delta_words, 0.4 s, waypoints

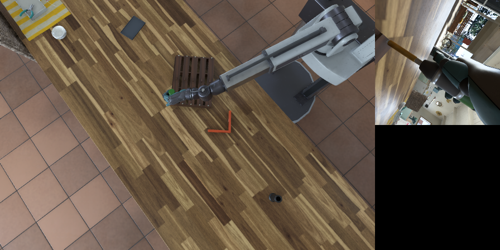R -143 1266 454, -73 25 64, -63 11 -77, 0, tips 65 96 78, 21 43 87, 5 34 82, -11 34 77, -28 41 73. Base. Camera 1434, -2 98 21, 100 2 0

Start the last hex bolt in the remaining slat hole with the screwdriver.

R left 1 down 5 away 1 tipaway 0t500499501i500498494m500500492r500500494l500499499
